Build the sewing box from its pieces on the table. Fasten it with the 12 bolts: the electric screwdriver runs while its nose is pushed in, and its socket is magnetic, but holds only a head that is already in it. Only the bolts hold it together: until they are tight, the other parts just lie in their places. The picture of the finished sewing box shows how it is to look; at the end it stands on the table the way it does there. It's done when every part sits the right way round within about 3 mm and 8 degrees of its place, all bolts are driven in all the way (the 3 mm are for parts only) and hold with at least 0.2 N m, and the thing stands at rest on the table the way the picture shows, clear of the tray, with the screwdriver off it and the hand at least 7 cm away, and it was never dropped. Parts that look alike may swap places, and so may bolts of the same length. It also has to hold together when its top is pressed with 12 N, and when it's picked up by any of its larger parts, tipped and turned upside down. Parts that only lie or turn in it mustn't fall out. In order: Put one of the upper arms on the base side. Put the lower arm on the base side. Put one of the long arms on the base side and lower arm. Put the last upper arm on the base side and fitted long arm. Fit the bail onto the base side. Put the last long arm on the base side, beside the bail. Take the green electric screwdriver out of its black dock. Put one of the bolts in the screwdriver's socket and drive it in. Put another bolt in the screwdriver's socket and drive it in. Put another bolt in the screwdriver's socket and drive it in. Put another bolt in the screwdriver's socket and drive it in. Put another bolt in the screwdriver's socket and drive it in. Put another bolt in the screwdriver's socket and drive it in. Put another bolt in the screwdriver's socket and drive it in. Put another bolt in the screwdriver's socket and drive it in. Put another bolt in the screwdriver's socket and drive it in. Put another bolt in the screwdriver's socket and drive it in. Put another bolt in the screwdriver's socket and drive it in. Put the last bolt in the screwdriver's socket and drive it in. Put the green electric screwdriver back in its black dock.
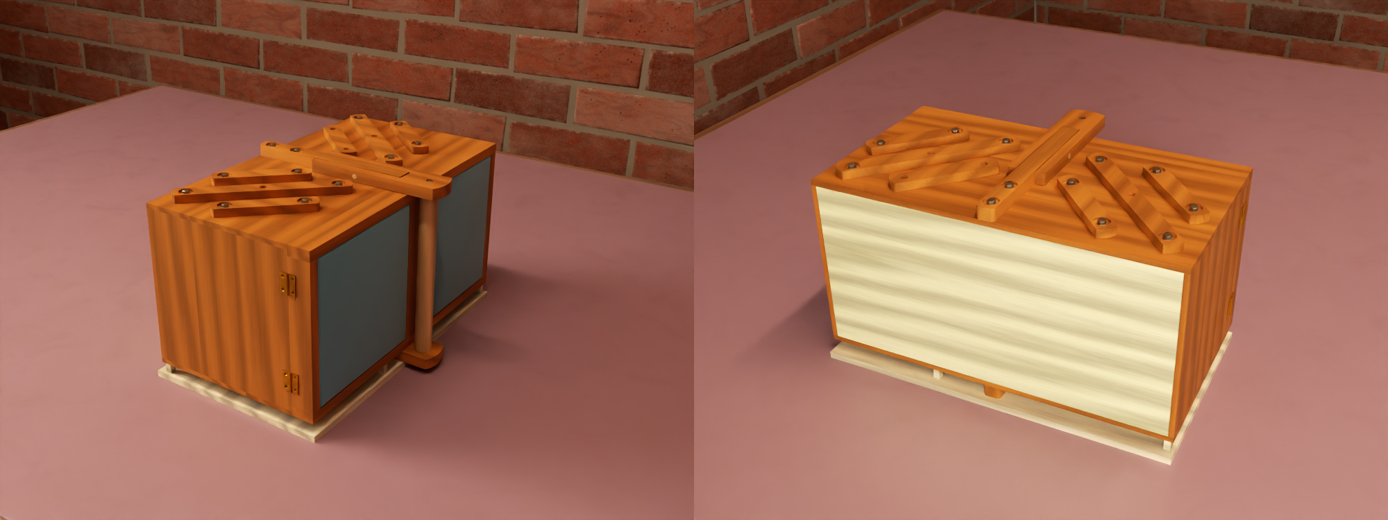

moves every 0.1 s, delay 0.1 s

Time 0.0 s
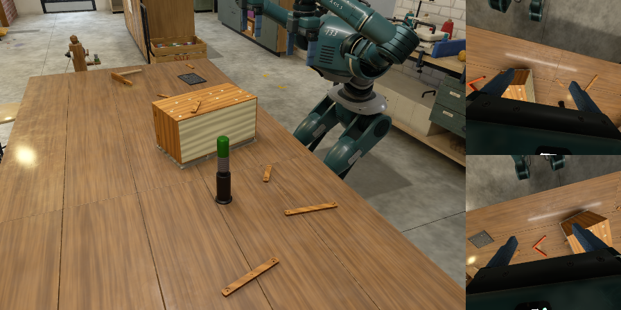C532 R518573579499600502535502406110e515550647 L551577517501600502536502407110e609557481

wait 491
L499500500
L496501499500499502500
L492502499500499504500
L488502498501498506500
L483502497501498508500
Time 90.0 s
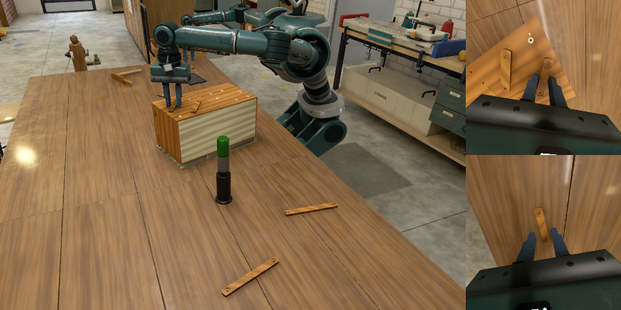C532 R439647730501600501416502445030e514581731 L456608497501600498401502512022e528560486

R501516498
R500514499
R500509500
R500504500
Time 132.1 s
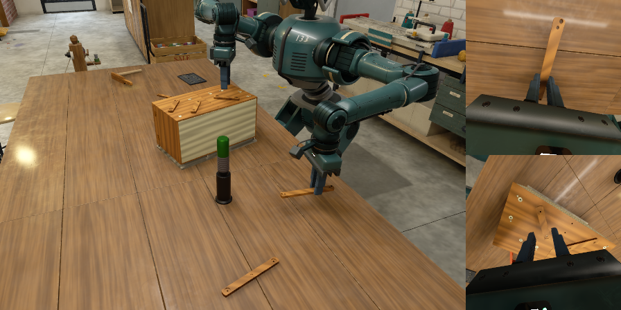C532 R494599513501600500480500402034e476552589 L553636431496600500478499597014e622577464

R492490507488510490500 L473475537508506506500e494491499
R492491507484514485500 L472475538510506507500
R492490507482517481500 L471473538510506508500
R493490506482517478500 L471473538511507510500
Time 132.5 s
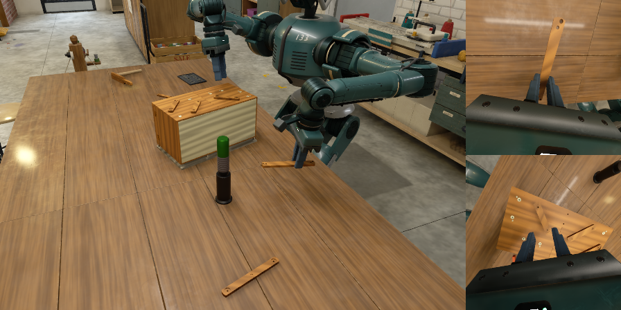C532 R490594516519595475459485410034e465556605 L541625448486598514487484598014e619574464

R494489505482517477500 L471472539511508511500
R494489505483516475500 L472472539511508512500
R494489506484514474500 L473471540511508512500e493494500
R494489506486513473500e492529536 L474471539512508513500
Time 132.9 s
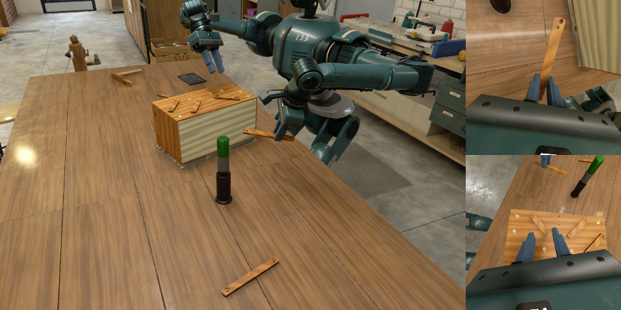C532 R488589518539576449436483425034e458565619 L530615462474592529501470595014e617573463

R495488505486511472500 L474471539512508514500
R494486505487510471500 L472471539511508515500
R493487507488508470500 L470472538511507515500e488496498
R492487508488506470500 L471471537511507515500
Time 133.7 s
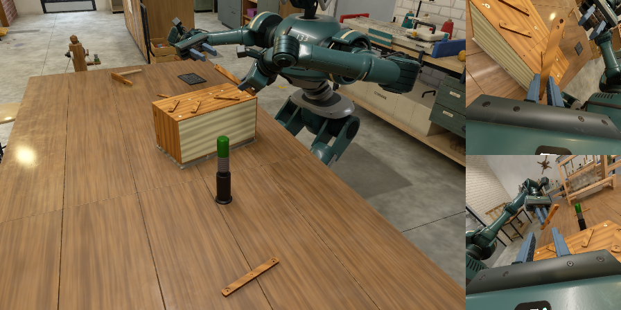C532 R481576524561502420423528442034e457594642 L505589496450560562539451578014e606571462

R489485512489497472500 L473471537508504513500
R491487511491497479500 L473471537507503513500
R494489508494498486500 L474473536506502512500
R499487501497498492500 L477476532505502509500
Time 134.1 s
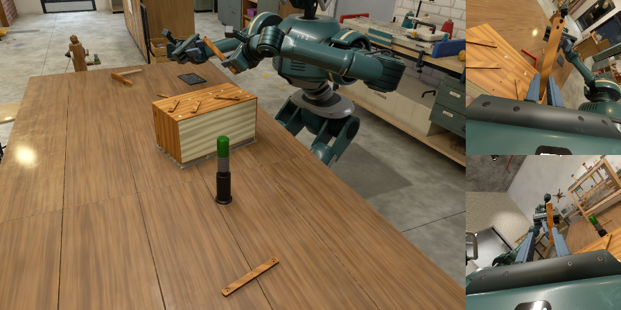C532 R476570529558469424439545435034e461609644 L493577512444542571553452570014e597570462

R503485494 L481480526504502507500
R505488491 L487486518503501505500
R506495491 L493491511
R504498495 L497496505
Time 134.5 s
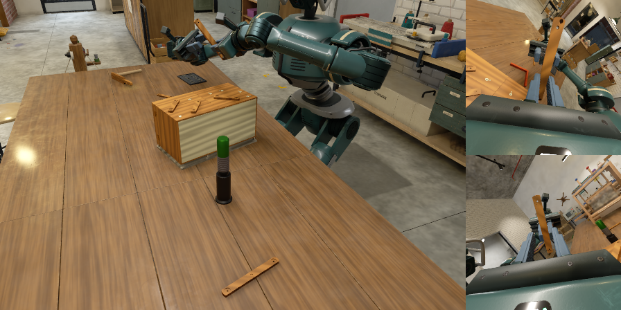C532 R478565527557465426442547433034e460609641 L486569522442533574559454566014e587569463

L499499501500500501500
hold
hold
hold
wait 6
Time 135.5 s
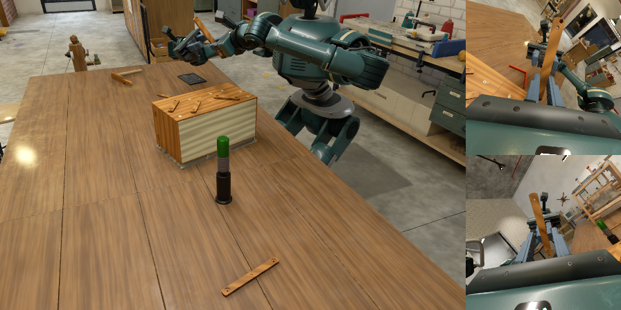C532 R478565526557465426442547434034e460609640 L485568523442533574559454566014e587569464

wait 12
R501500499
R502499497
R504497495500500500493
R507496492
R509495490
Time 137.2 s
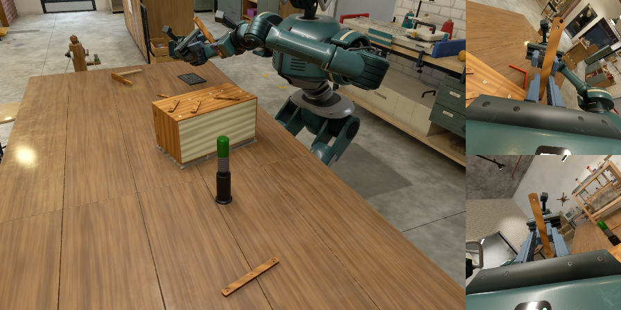C532 R479564525557465426442547434029e460609639 L485568523442533574559454566014e587569464

R508496491
R506497494
hold
hold
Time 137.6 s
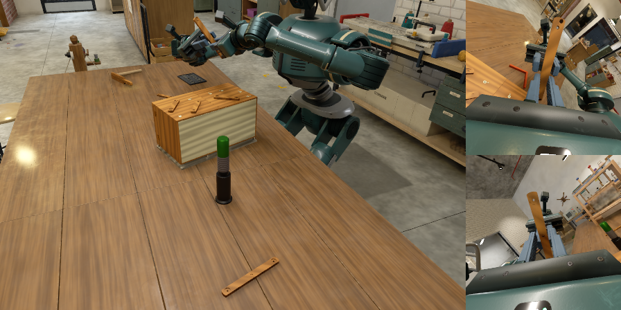C532 R483562521557465426442547433027e459608635 L485568523442533574559454566014e587569464

R500500500500500500473
hold
hold
hold
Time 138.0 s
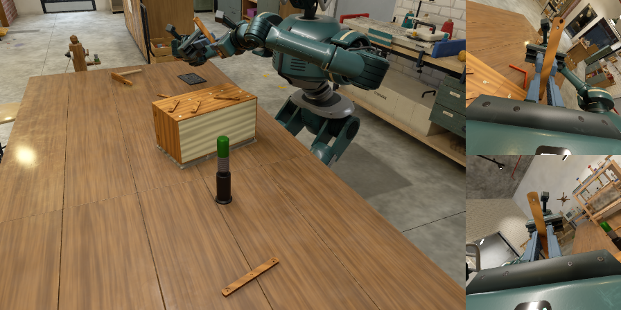C532 R483562521557465426442547434016e459608635 L485568523442533574559454566014e587569464

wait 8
L500500500500500500515
hold
hold
hold
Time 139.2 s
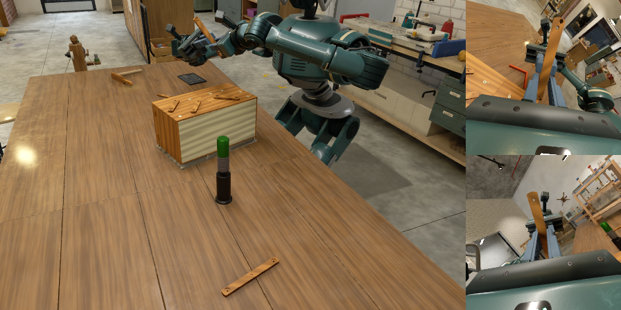C532 R483562521557465426442547434015e459608635 L485568523442533574559454566024e587569464

hold
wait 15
R498501502 L501500499
R495503506 L502499498
R490506512 L504497494
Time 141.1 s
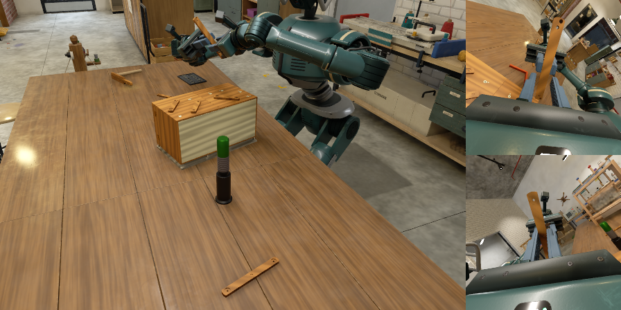C532 R482563522557465426442547433015e459608635 L485568523442533574559454567029e587569464

R486510520 L507495490e509496499
R488511518501501503500 L510494486
R496509509502501507500 L512493484
R505511499505502514500 L515494480
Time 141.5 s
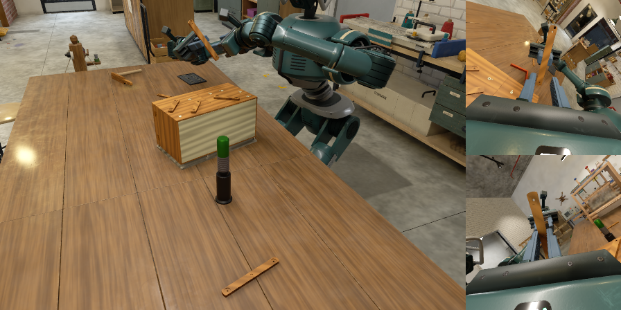C532 R477567529557468425440546435015e461609642 L489566518442533574559454567029e590568463

R510516494509502522500 L520496478
R513518492511502528500 L523500478
R513519492511501532500 L524504478
R512519493512499533500e493458494 L524507478
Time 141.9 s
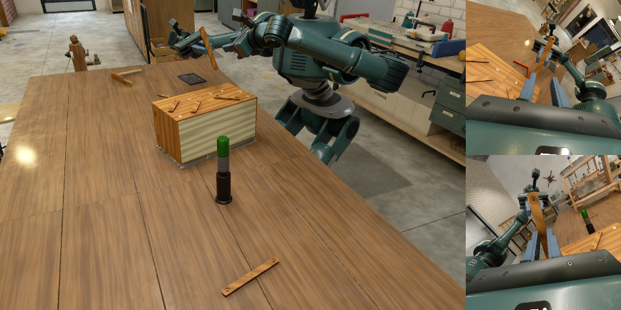C532 R483575526561504421423526442015e457595643 L499566507442533574559454567029e601571462

R510519494513497532500 L525507479e525507500
R509517495513494532500 L525507479
R508517496513492532500 L525508479
R507517496513491531500 L525509479
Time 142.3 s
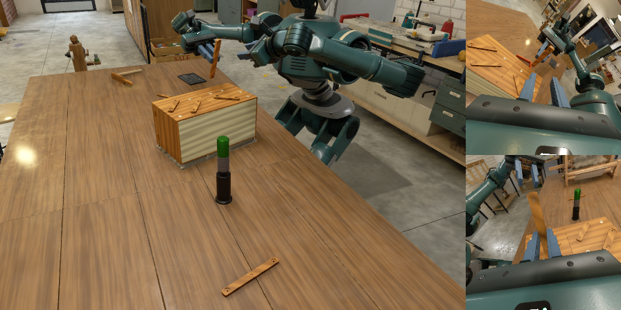C532 R487582524556542429421502439015e456582639 L509568499441533574559454567029e610574462

R507515496514489530500 L525508479
R508515496515487529500 L524508479
R508515497516486527500 L524509479
R508515498516485526500 L522508481
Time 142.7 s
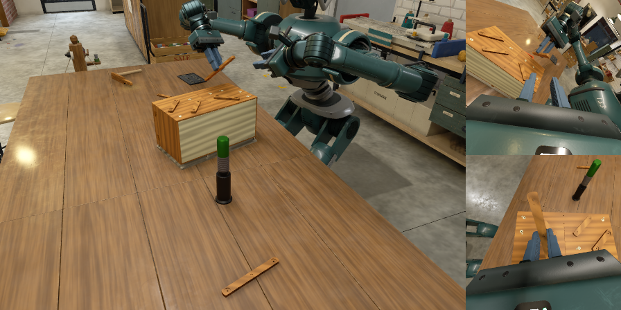C532 R490590522540578451437484424015e457568626 L520572490442533574559454567029e620577463

R508514498517483525500 L520507483
R508515497519482523500e521474456 L516505485
R509516497520482521500 L512504488
R508514497518484517500 L509503492
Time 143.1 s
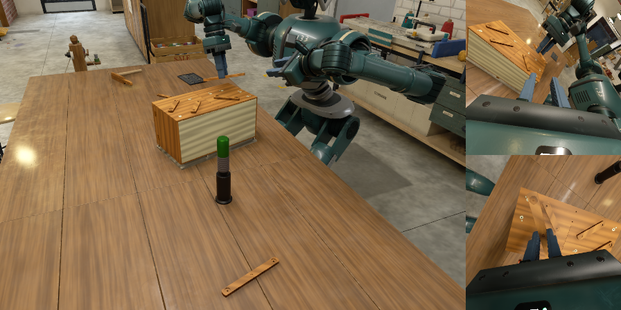C532 R494597521516597482465489407015e464557608 L528575483442533574559454567029e626580465

R507512497514488512500 L506502495
R506513497508493507500 L504501498
R506516497503496504500
R504516499
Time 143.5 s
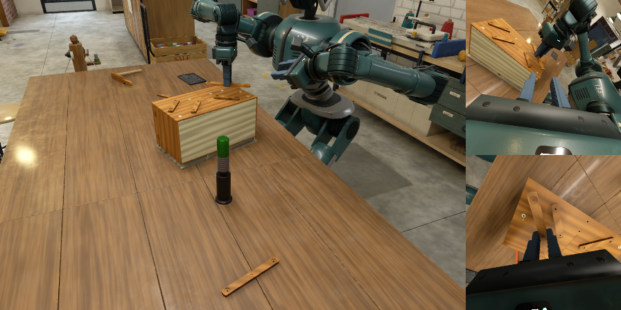C532 R497603520501600501481502402015e472553594 L531576481442533574559454567029e628580466

R502514499500500500500
R500509500
R500504500
hold
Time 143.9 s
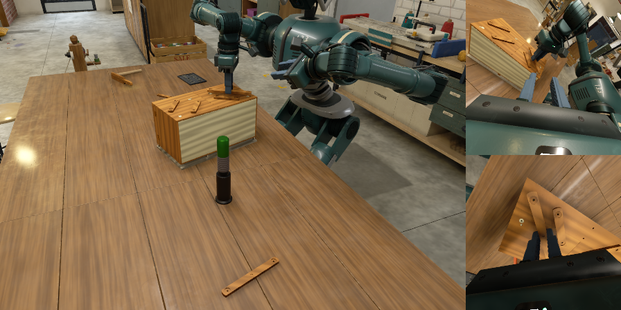C532 R497608520500600502482502402015e472555593 L530576481442533574559454567029e628580466

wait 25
R500501500
R499503501
R499505501
R499505501
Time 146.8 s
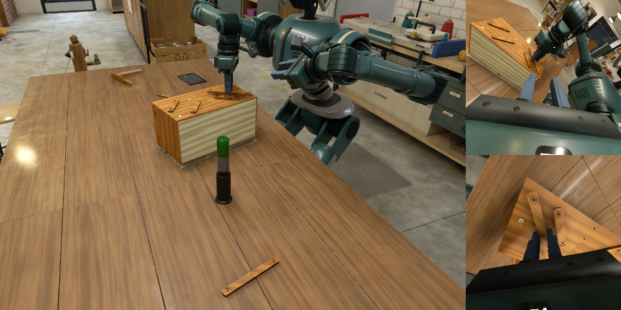C532 R497610520500600502482502402015e471556593 L530576481442533574559454567029e628580466

R500505500
R500505500
R500500500
hold
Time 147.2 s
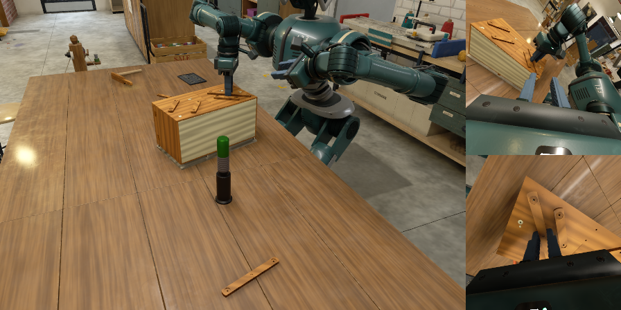C532 R497611520500600501481502402015e471556593 L531576481442533574559454567029e628580466

hold
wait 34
R500501500
R500502500
R500503500
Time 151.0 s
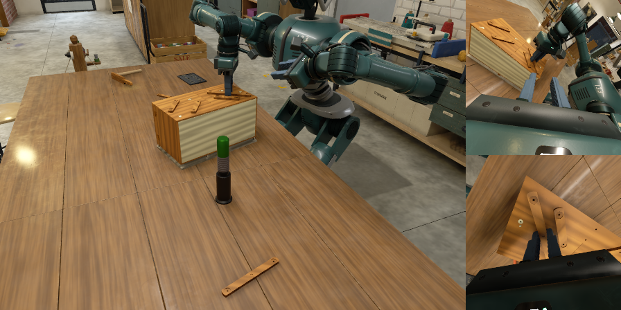C532 R497610520500600502481502402015e471556593 L530576481442533574559454567029e628580466

hold
R500502500
hold
R500502501
hold
R499502501
hold
R499502500
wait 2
R499503499
R500503500
hold
R500502500
hold
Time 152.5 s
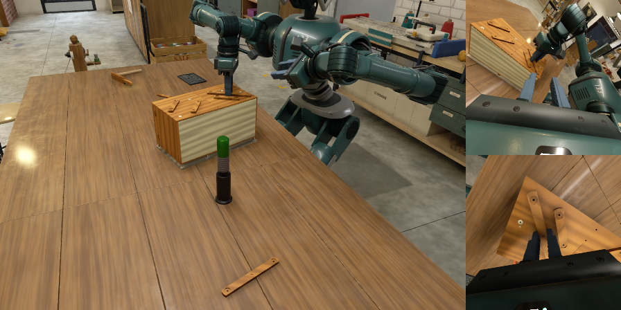C532 R497611520500600502481502402015e471556593 L530576481442533574559454567029e628580466

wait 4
Re493524496
hold
R499502500
hold
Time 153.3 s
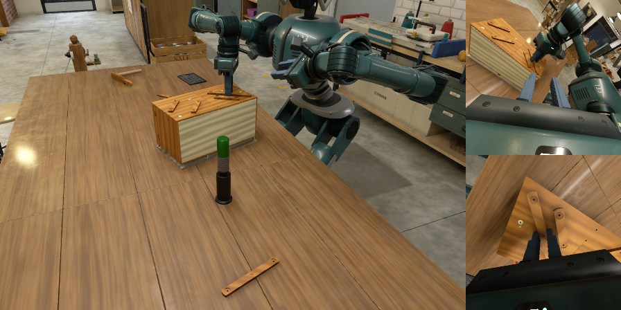C532 R497611520501600502481502402015e469562592 L530576481442533574559454567029e629580466

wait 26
R499501500500500500514
R499501500500500500508
hold
hold
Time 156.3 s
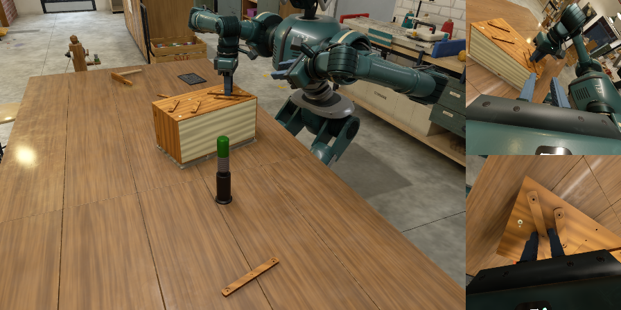C532 R497611520501600502481502402023e469562592 L530576481442533574559454567029e629580466

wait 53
R500496500
R500491501
R499482502
R496474505500500500509
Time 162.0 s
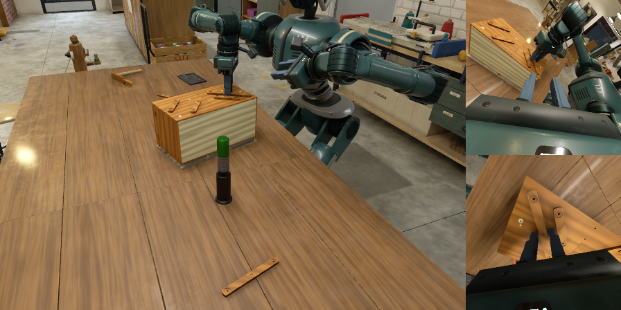C532 R497608521500600502482502402023e470561592 L530576481442533574559454567029e629580466

R487478516
R478489529500501500500
R471496537500502500500
R468498540500503500500
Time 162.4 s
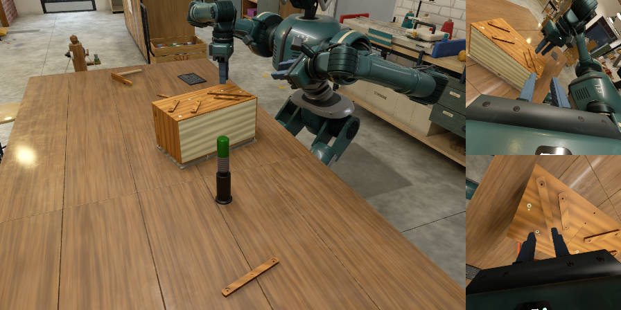C532 R492601527500600501481501402032e467558599 L531576481442533574559454567029e629580466

R467499541501503500500
R468499540501503500500
R469501540501503500500
R471503540501504500500e494506543
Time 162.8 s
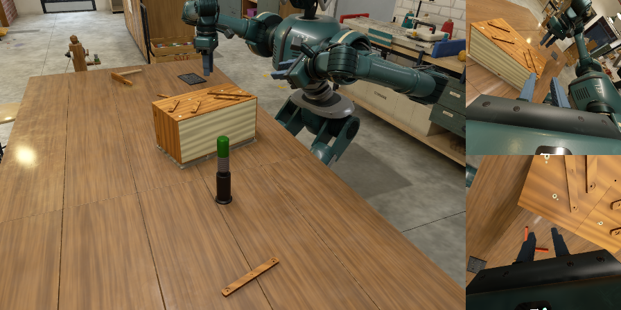C532 R476600547500600501476501403032e459562623 L530576481442533574559454567029e629580466

R471506540500504500500
R470509539500504500500
R470513540501504500500
R471515540501505500500
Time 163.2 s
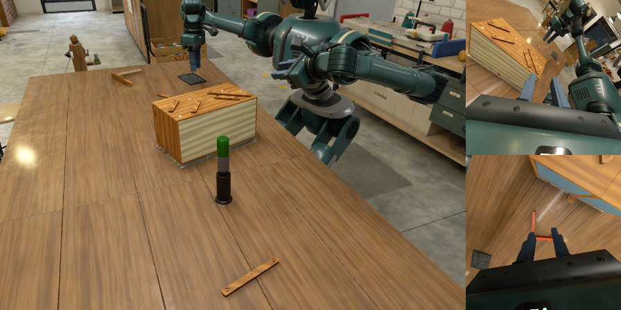C532 R463603565501600501470501405032e458567641 L530576481442533574559454567029e629580466

R472519539500505500500
R472523538500504500500
R473526536501504500500e509512534
R475528535501504500500
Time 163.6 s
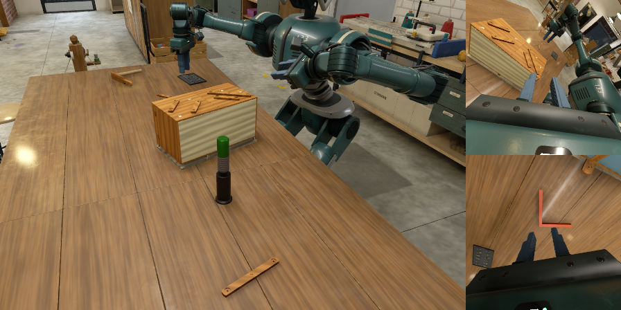C532 R452611580501600501465501407032e460572654 L530576481442533574559454567029e629580466

R475529533500504501500
R475530532500504500500
R475529531500504500500
R475529532500504501500
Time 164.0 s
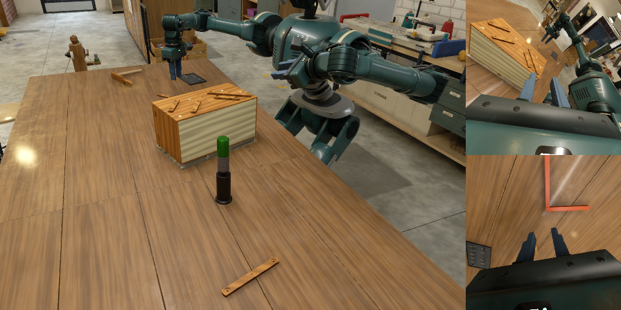C532 R440624594501600502459502409032e464578666 L530576481442533574559454567029e629580466

R476529533501503501500
R476529533501503500500
R478527529500503500500
R481523525
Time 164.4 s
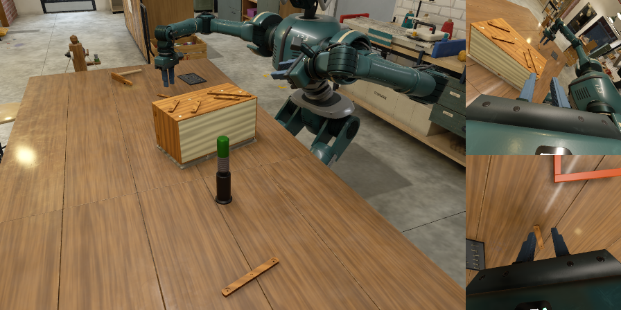C532 R429637609501600502454503411032e469582674 L530576481442533574559454567029e629580466

R485517519500501500500
R490511512500501500500
R495506506
hold
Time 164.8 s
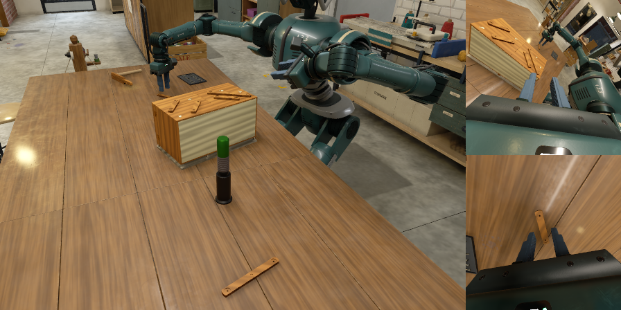C532 R423644617501600502452502412032e470584676 L530576481442533574559454567029e629580466

hold
hold
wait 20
R500501500500500500495
R500504500
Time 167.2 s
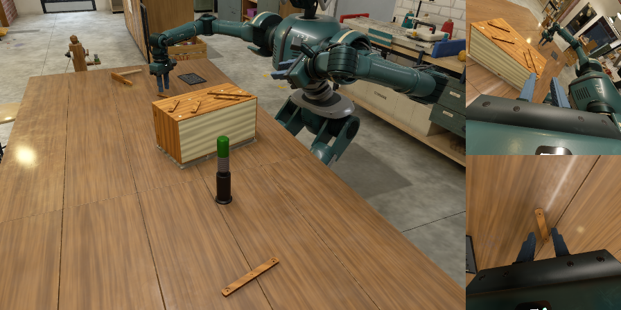C532 R422645618501600502452502412032e470584677 L530576481442533574559454567029e629580466

R500509500
R501513500
R501515500
R501513500
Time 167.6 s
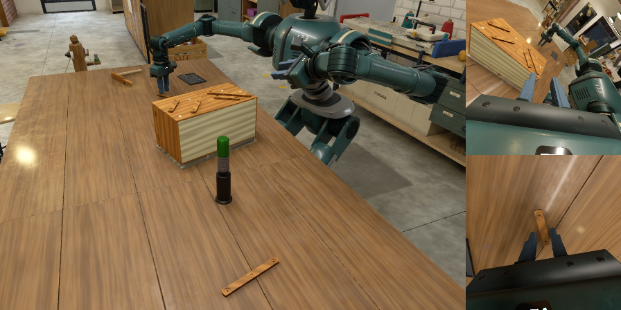C532 R422648618501600502452502412027e470585676 L530576481442533574559454567029e629580466

R500510500
hold
hold
R500500500500501500473
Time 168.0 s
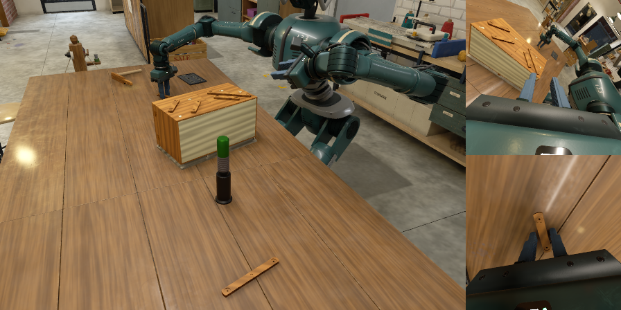C532 R423653618501600502452502412027e470586676 L530576481442533574559454567029e629580466

hold
hold
hold
hold
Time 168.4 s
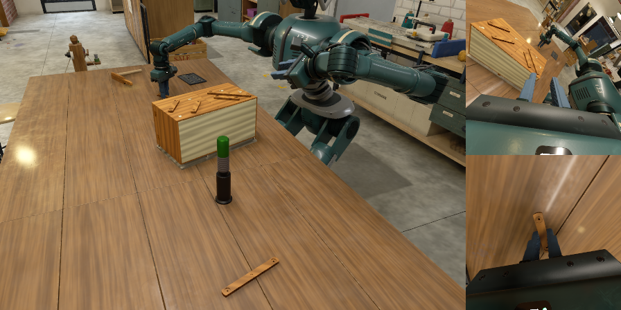C532 R423653618501600502451502413015e470586676 L530576481442533574559454567029e629580466

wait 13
R500498500
R500494500
R501487499
R503477495
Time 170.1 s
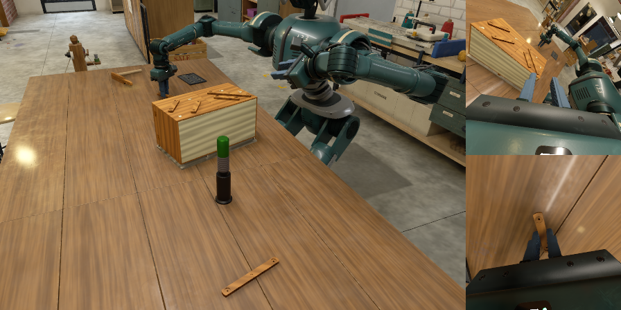C532 R423651618501600502451502413015e470585676 L530576481442533574559454567029e629580466

R505470489499499500500
R509470480497498500500
R513472472495496499500e496491494
R516471465492494499500 Le500501500
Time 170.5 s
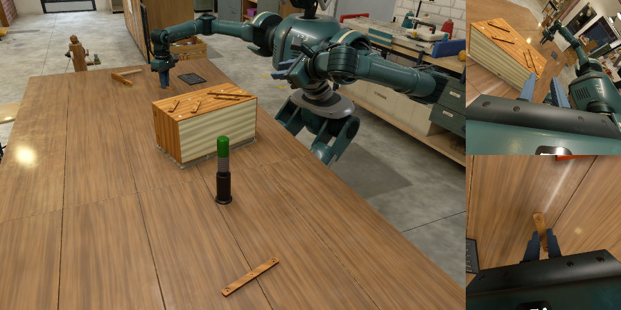C532 R426639611501600499453499412015e470584676 L530576481442533574559454567029e629580466

R517468461488492499500e496493493
R518468459486491499500
R519467458485490500500
R520468460484490500500
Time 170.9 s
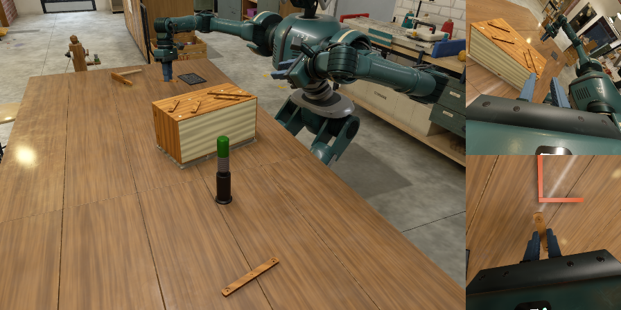C532 R435623591503598479466481408015e467580672 L530576481442533574559454567029e629580466

R520467460483490500500
R520468461483489501500
R519468461483489502500
R518468462483491503500e497494493
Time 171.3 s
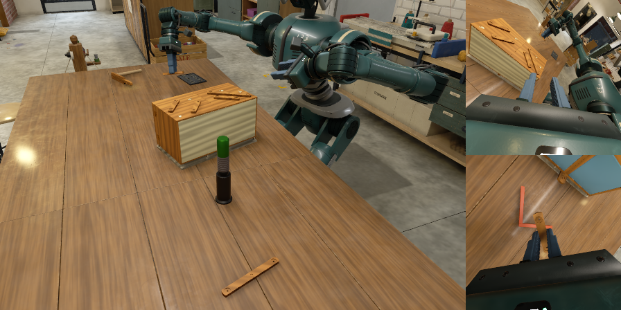C532 R443610576507591459480461410015e466579670 L530576481442533574559454567029e629580466

R518468462483492503500
R518467462484492503500
R517469463487493503500
R515473468490495503500
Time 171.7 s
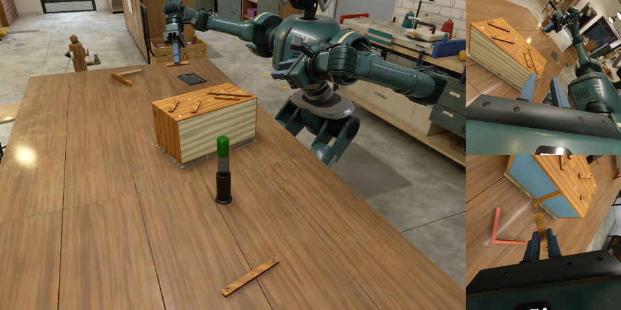C532 R452593557509578438494438422015e463576663 L530576481442533574559454567029e628581466

R512477475492497502500
R508484483495498501500
R505491490497499501500
R502496495
